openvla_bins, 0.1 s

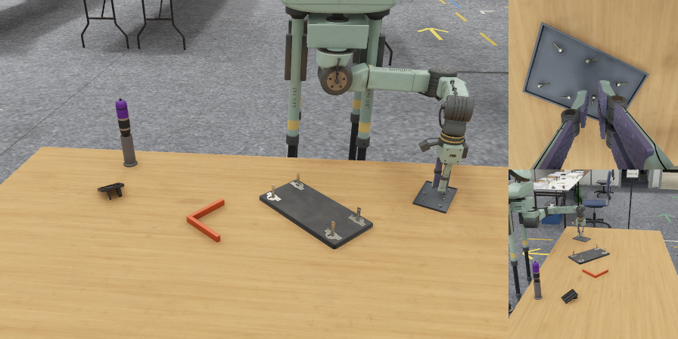R 562 45 1420, 1 87 50, 14 -50 86, 12. Base. Camera 788, -1 -87 -50

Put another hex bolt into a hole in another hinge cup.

128 130 130 128 128 128 25 128 128 128
